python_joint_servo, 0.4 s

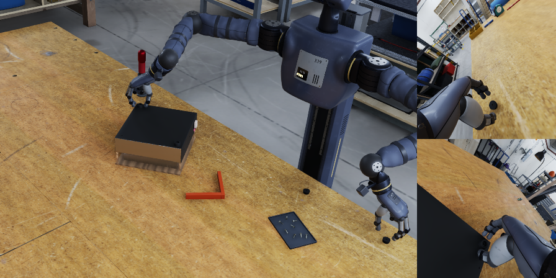R joints 88 69 -94 100 51 -83 89, 555 -462 131, 0 -1 -100, 58 -81 1, 31, tips 15 25 124, 24 70 125, 6 70 125, -10 41 66, -21 39 60. L joints 87 80 -108 108 52 -92 129, 414 528 43, 0 0 -100, 8 -100 0, 40, tips 15 -20 125, 24 -75 125, 7 -75 126, -10 -40 66, -22 -39 59. Torso joints 618. Base. Camera 1741 875 1152, -64 -53 -55, -67 74 6
right.servo_j([1.542, 1.207, -1.637, 1.742, 0.896, -1.448, 1.561])
right.gripper.move(0.031)
right.move_thumb(0.015, 0.025, 0.124)
right.move_index(0.024, 0.070, 0.125)
right.move_middle(0.006, 0.070, 0.125)
right.move_ring(-0.010, 0.041, 0.066)
right.move_little(-0.021, 0.039, 0.060)
left.servo_j([1.514, 1.395, -1.890, 1.883, 0.915, -1.611, 2.248])
left.gripper.move(0.040)
left.move_thumb(0.015, -0.020, 0.125)
left.move_index(0.024, -0.075, 0.125)
left.move_middle(0.007, -0.075, 0.126)
left.move_ring(-0.010, -0.040, 0.066)
left.move_little(-0.022, -0.039, 0.059)
torso.move(0.618)
base.move(0.000, 0.000, 0.000)

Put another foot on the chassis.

right.servo_j([1.540, 1.206, -1.639, 1.742, 0.893, -1.447, 1.562])
right.gripper.move(0.033)
right.move_thumb(0.014, 0.022, 0.124)
right.move_index(0.024, 0.071, 0.125)
right.move_ring(-0.010, 0.041, 0.065)
right.move_little(-0.021, 0.039, 0.059)
left.servo_j([1.510, 1.400, -1.888, 1.868, 0.917, -1.606, 2.246])
left.move_index(0.024, -0.074, 0.125)
left.move_little(-0.021, -0.039, 0.059)
